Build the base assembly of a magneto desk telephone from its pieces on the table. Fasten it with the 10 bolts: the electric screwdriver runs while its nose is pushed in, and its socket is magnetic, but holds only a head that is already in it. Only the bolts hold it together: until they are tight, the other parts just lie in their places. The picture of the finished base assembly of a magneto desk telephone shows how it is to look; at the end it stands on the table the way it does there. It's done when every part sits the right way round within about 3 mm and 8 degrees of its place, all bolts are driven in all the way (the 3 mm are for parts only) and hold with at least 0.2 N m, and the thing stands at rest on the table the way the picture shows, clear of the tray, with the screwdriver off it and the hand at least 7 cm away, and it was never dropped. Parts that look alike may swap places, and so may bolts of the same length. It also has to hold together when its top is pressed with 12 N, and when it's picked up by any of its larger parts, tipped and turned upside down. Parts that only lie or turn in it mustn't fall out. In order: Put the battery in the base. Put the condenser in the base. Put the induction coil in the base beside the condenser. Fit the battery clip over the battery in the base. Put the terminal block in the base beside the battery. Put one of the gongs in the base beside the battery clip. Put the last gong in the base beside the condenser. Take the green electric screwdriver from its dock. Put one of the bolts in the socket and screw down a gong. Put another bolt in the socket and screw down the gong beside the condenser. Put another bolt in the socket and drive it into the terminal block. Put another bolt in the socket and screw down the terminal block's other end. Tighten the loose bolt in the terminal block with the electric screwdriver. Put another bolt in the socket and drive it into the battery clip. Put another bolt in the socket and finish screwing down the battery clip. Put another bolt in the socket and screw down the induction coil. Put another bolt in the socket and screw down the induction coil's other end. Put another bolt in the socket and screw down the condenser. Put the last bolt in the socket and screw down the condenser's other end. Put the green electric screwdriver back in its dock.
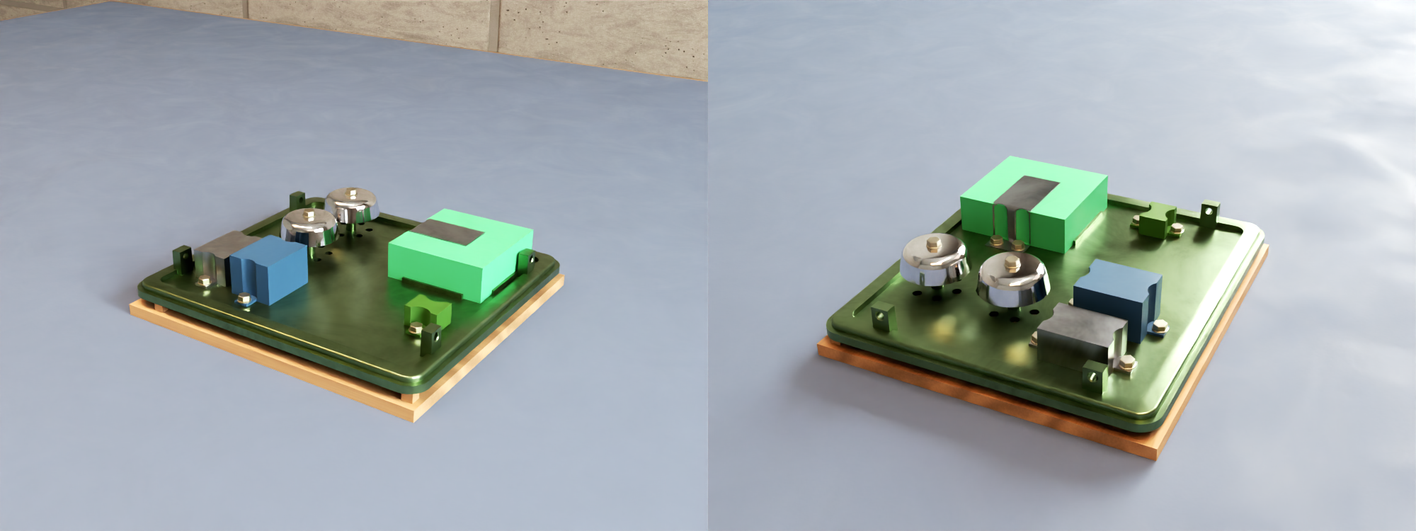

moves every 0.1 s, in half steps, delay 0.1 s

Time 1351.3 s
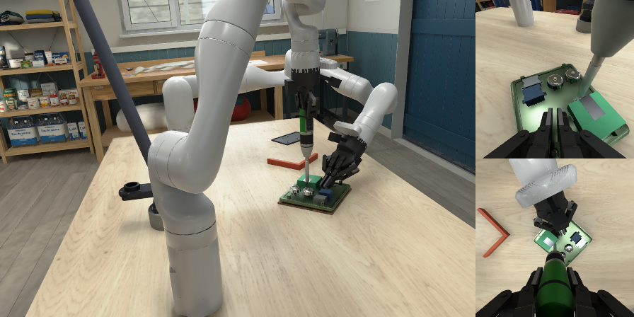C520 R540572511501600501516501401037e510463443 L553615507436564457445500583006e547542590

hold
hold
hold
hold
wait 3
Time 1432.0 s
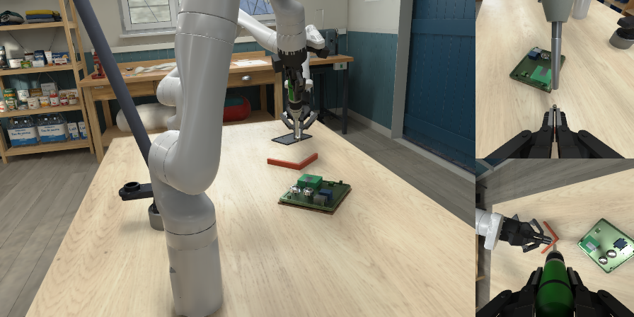C520 R535551525510588547518544412037e496452421 L540592551487574434402500519002e491504646

L499494490
L499496497
hold
hold
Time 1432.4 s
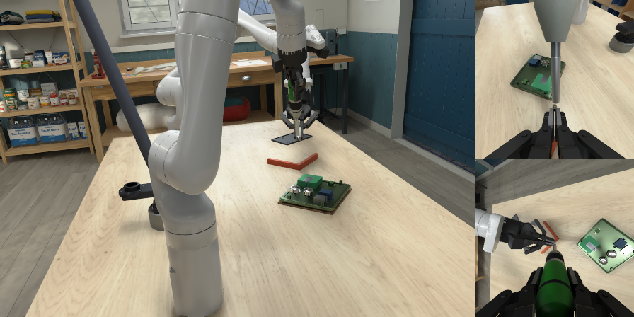C520 R535551525510588546518544412037e496452421 L540591549487572432402501520002e491504646

hold
hold
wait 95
L498500499498500499500
L499498497
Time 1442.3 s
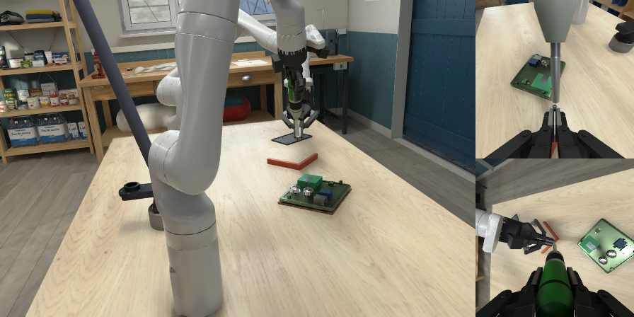C520 R535551525510588547518544412037e496452421 L540591549487573432402501520002e491504646

L499496497497500501500
L498496495
L497496496
L497496496499500502500
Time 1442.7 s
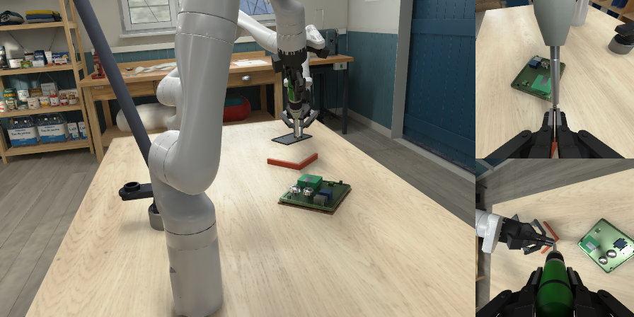C520 R535551525510588547518544412037e496452421 L539590548487571431402501520002e491505647

L499496497
L499496497
L499496497
hold
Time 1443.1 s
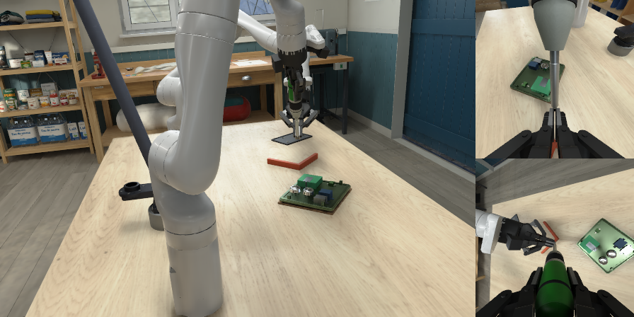C520 R535551525510588547518544412037e496452421 L539589548486571431402500520002e491504647

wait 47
L500498500
L499496497
hold
L500494496
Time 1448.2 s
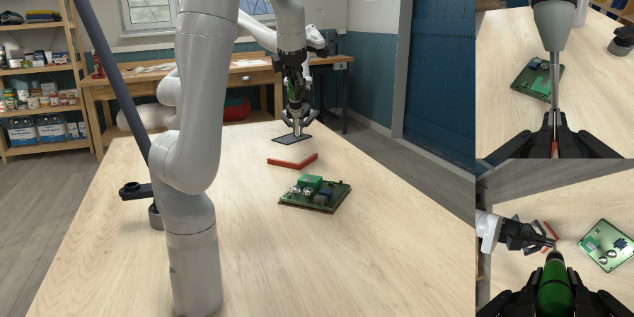C520 R534551525510588547518545412037e496452421 L539589548486571431402500520002e491504646

L498492495
L498490495
hold
hold
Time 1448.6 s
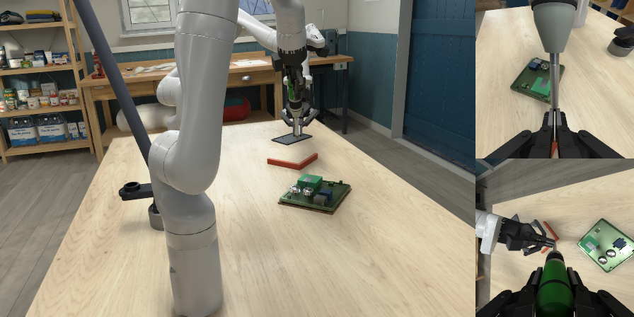C520 R534550524510588546518544412037e496452420 L539588547487572432402500519002e491503646

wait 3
L499496497
L499498497
L500500500
L500502500
hold
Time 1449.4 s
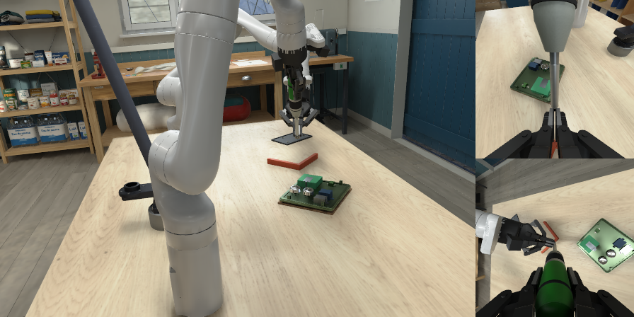C520 R534550524510588546518544412037e496452420 L539589548486572431402500520002e491503646

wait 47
L499496497
hold
L499494497
L499492497
L498492495
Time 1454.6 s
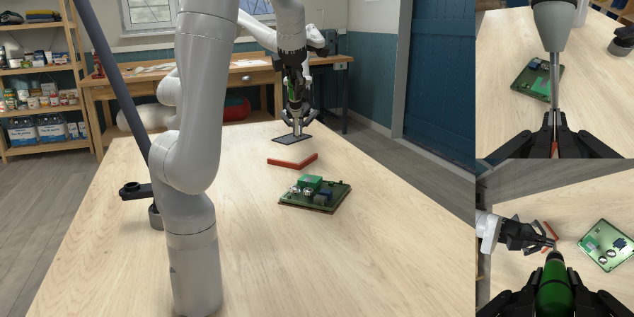C520 R534551524510588546518544412037e496452420 L539589548486572431402500520002e491503646

L498492495
hold
hold
hold
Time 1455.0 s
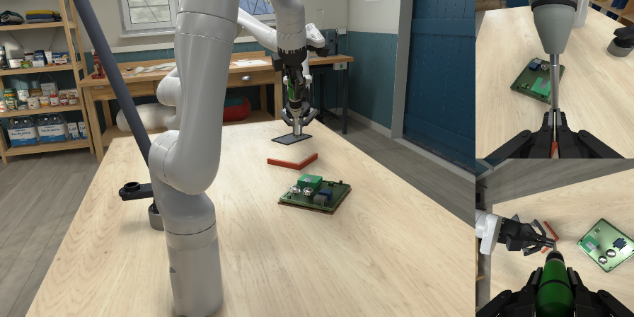C520 R534551524510588547518545412037e496451420 L539588547486572432402500520002e491503646

hold
L499498497
L498500499
L500502500
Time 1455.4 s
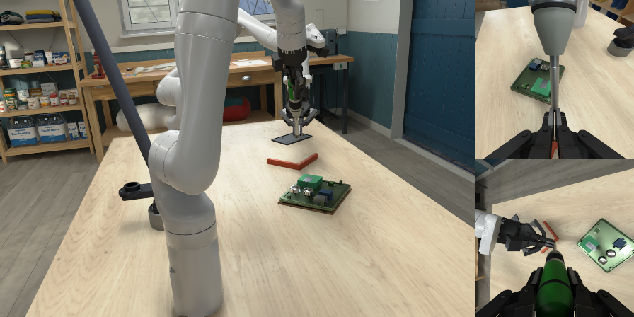C520 R534551524510588546518544412037e496452420 L539588547486572431402500520002e491503646

L500502500
L500502500
hold
hold
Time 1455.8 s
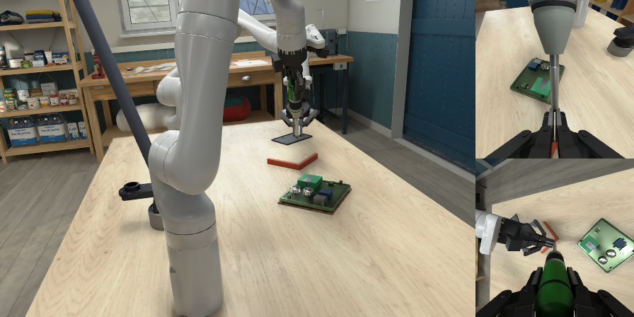C520 R534551525510588546518544412037e496452421 L539589547486571431402500520002e491504646

hold
hold
hold
hold
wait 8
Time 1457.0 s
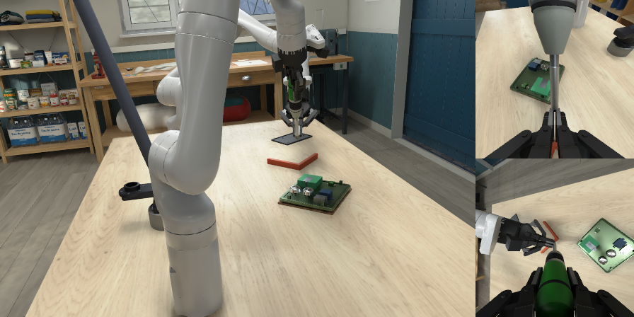C520 R534551525510588546518544412037e496452421 L539589547486571431402500520002e491504646

hold
hold
hold
hold
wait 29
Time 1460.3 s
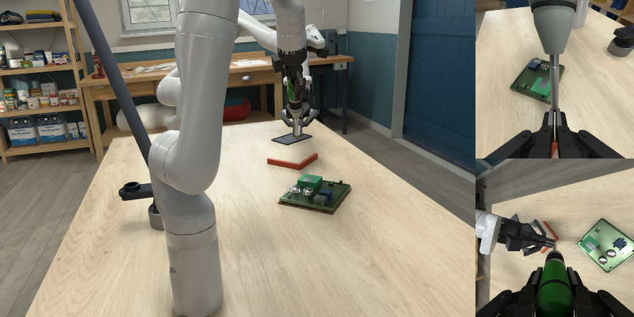C520 R534551525510588546518544412037e496452421 L539589547486571431402500520002e491504646

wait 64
L500500500500500500514
L500500500500500500508
hold
hold
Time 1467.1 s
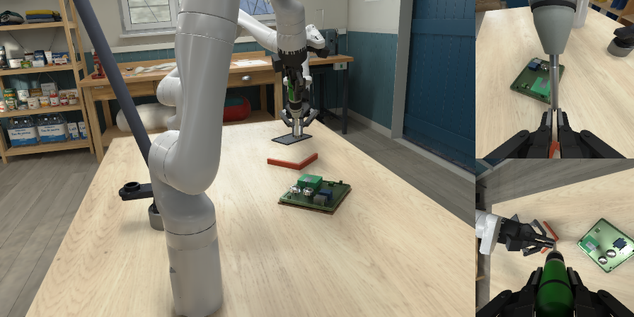C520 R535551525510588546518544412037e496452421 L539589547486571431402500520016e491504646

hold
hold
L500500504
R502498496497500501500 L504498509
R502498492495500502500 L510494515500502500500
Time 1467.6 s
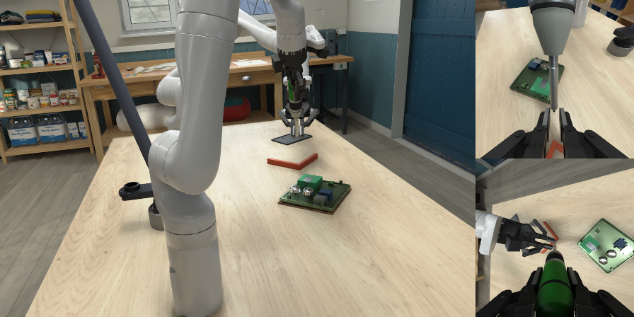C520 R535551525510588546518544412037e496452421 L539589548486571431402500520014e491504646

R504504484487500502500 L516494504500506500500
R505508478481500501500 L524498485501510498494
R507518470475500505500 L529506459503514499500
R506526464472500505500 L531514437503516499500
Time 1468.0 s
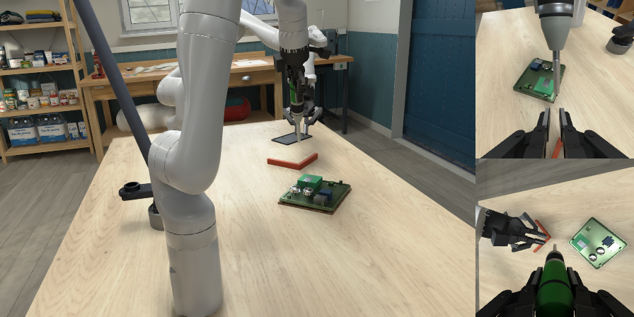C520 R535553521508593536517534408037e497452423 L543588547484572432403501524014e494505645

R506536463469500506500 L529522420502518501500
R504542468468500505500e537526549 L528528410503516499500
R507548474469500506500 L525534407503516499500
R504552484474500506500 L522540408503518499500e586538428
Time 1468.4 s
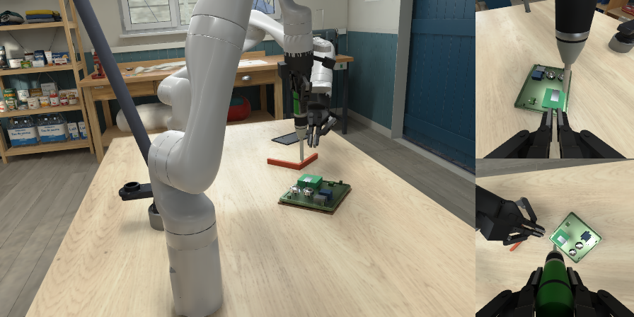C520 R537561513504599514516513402037e503456432 L549593530475573436407500537006e512509634

R504548493480500503500 L521548418501518498500
R503538499487500502500 L517550425501516498500
R504522502493500501500 L514552444501512498500
R503512499 L508554459500510500500
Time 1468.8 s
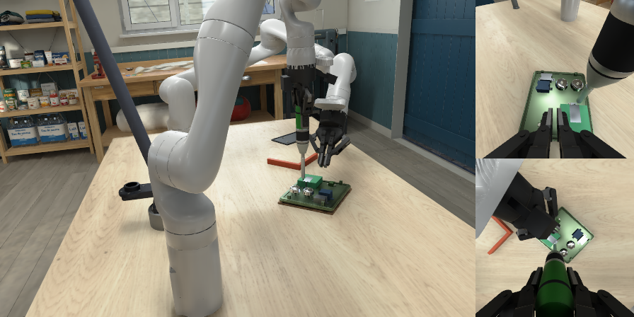C520 R538570512501600501515501401037e509462442 L553603513467573440412500548006e529518619

L506550480500506500500
R500500500 L503538490
L501528498
L500524500
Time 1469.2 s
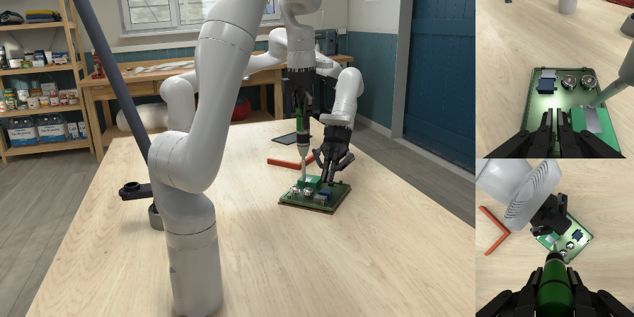C520 R538571512501600501516500401037e510463443 L554612509465573442414500552006e535526612

L500516500
L498512499
L498506499
L497506501
L497508501
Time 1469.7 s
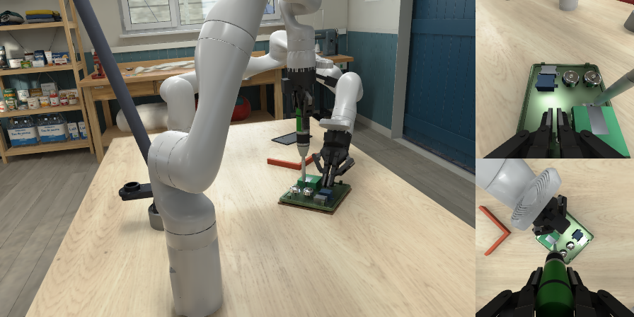C520 R538571512501600501516500401037e510463443 L554615509465573441414500551006e536528612

hold
hold
hold
hold
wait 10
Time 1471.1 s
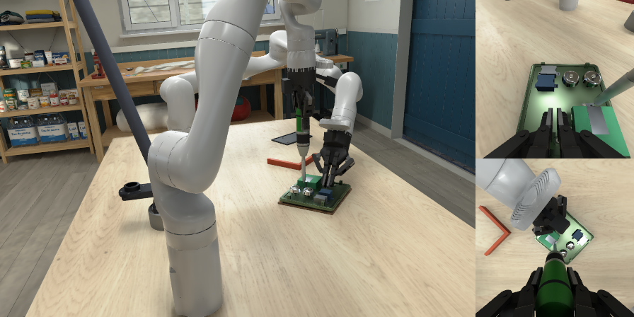C520 R538571512501600501516500401037e510463443 L554615509465573441414500551006e536528612

hold
hold
hold
hold
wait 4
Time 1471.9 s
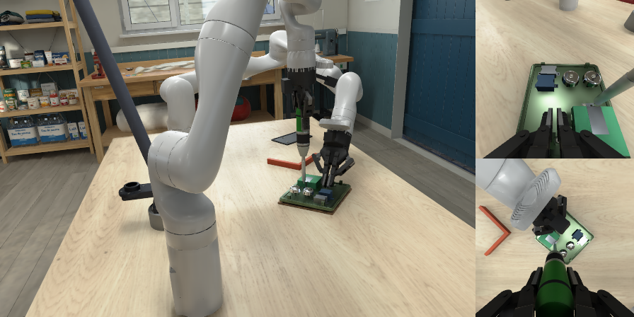C520 R538571512501600501516500401037e510463443 L554615509465573441414500551006e536528612

hold
hold
hold
hold
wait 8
